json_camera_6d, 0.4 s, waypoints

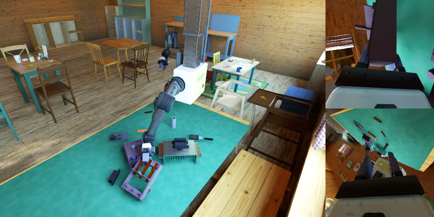R -5 -424 2014, -21 94 -28, 67 35 66, 41. L -102 332 1223, -4 78 -62, 20 62 76, 42. Base. Camera 1024, 0 -85 -53
{"right": {"position": [-0.005, -0.424, 2.014], "rotation": [-0.713, 0.048, 0.700, 0.668, 0.351, 0.656], "gripper": 0.041}, "left": {"position": [-0.102, 0.332, 1.223], "rotation": [-0.978, 0.097, 0.182, 0.203, 0.617, 0.761], "gripper": 0.042}, "base": [0.000, 0.000, 0.000]}

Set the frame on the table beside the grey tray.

{"right": {"position": [-0.005, -0.424, 2.014], "rotation": [-0.713, 0.048, 0.700, 0.668, 0.351, 0.656], "gripper": 0.041}, "left": {"position": [-0.084, 0.316, 1.248], "rotation": [-0.979, 0.101, 0.176, 0.201, 0.610, 0.766], "gripper": 0.032}, "base": [0.000, 0.000, 0.000]}
